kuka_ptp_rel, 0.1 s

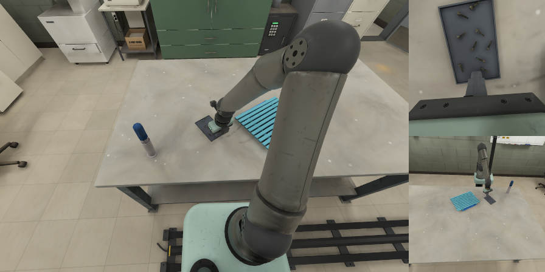R joints 15 30 27 125 -28 21 2, 475 74 16, 14 8 -99, 51 -86 0, 0. Torso joints 429. Base. Camera 5 149 670, 57 -1 -82, -2 -100 0

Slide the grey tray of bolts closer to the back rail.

PTP_REL {A1 0.33, A2 -0.34, A3 0.48, A4 -0.18, A5 0.39, A6 0.56, A7 -0.29}
